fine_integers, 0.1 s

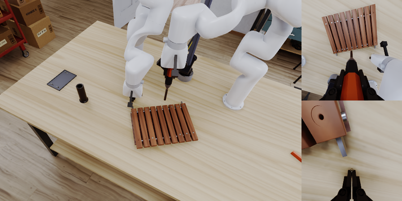R 335 -200 27, -14 -9 -99, 34 -94 4, 2. L 325 -18 296, -1 -1 -100, 41 -91 0, 30. Camera 958 134 887, -59 -21 -78, -42 90 8
33505,-20034,2708,30217,5293,-2362,193,32459,-1821,29591,30666,6509,-202,3050

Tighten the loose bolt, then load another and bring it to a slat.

33523,-20006,2651,30211,5293,-2352,0,32457,-1822,29694,30668,6513,-193,0
